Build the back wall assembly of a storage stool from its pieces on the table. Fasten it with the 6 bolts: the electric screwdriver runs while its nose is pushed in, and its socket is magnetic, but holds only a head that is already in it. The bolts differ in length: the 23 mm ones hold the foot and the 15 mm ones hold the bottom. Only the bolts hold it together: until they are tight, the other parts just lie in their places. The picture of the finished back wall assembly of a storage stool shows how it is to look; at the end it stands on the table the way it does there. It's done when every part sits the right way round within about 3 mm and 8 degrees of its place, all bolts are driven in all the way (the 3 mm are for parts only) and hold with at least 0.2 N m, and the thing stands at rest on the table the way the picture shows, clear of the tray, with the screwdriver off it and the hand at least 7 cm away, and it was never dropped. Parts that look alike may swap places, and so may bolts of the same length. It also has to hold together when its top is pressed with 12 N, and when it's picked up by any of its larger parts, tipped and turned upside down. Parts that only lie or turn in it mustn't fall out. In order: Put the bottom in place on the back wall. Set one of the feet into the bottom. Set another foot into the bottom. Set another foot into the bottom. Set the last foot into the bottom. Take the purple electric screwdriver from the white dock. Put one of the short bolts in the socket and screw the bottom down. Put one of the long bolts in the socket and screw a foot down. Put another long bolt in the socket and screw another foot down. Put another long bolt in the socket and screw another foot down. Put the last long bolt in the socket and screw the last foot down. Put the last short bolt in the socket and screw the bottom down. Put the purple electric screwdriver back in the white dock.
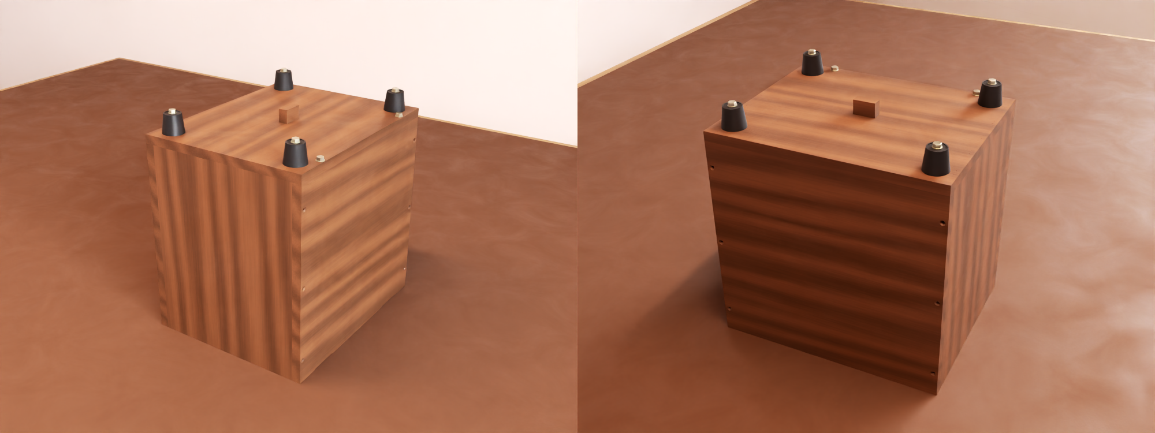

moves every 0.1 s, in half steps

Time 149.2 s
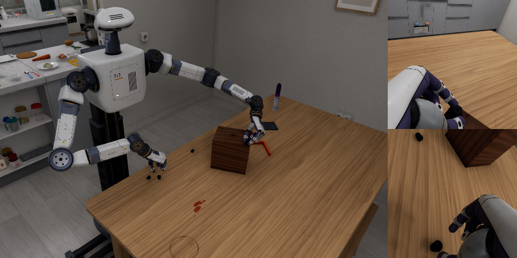C532 R460754553500600500595500531019t515523625i515571625m506544574r490540566l478539560e364705506 L572719570443571458441500581005t515467624i516439626m507456570r490459562l478460556e527673664

Lt500501500i500499500
Lt500502500i500498500
Lt500504500i500496500
Lt500507500i499494500m500500501r500500501l500500501
Lm500500503r500501502l500501502
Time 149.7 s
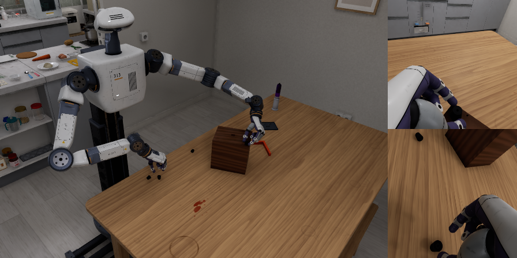C532 R460754553500600500595500531019t515523625i515571625m506544574r490540566l479539560e364705506 L572719570443571458441500581013t515473625i515433626m507456571r490459563l478460556e527673664

Lr500501503l500501503
Lm500500503
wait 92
R500498500 L500498500
R500492500 L500492500
R502486499 L500484500
